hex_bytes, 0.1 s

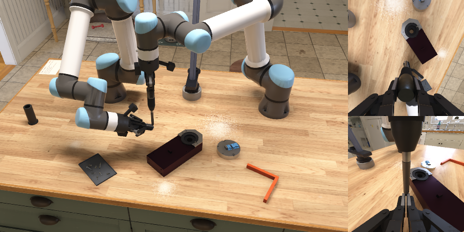R -119 909 1031, 84 45 32, 35 0 -94, 2. L -97 727 1039, 0 100 0, 13 0 -99, 30. Camera 1025, -1 64 77, 100 1 0

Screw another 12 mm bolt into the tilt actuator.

800800800800800800FFF8058097FF8027FE708FFF
